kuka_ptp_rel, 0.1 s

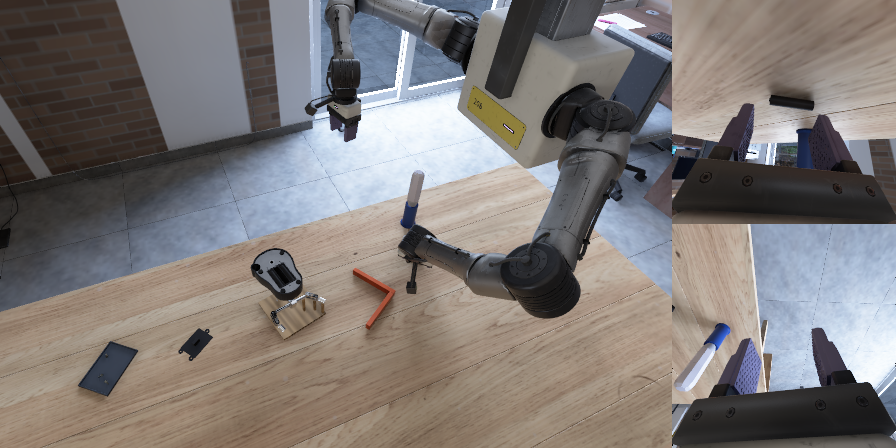R joints 110 55 -120 129 90 -73 59, 400 -241 1019, 0 0 -100, 21 -98 0, 58. L joints 77 38 -122 113 96 -44 -74, 319 115 806, -38 -34 -86, 66 -75 0, 62. Torso joints 367. Base. Camera 825 666 1701, -28 -62 -73, -92 39 2

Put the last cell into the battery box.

R: PTP_REL {A1 -0.03, A2 -0.08, A3 0.02, A4 -0.01, A5 0.00, A6 0.04, A7 0.06}
L: PTP_REL {A1 -0.32, A2 -0.71, A3 -0.27, A4 -0.26, A5 -1.34, A6 0.37, A7 1.56}
